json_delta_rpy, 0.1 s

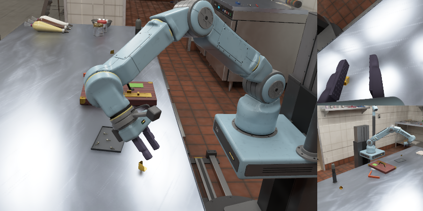R 499 363 139, -56 30 -77, 47 88 0, 38. Base. Camera 582 1025 586, -14 -89 -43, -99 12 7

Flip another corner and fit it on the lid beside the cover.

{"arm": {"position": {"x": -0.8, "y": -4.1, "z": -1.1}, "rotation": {"roll": 0.4, "pitch": 0.3, "yaw": 1.0}}}
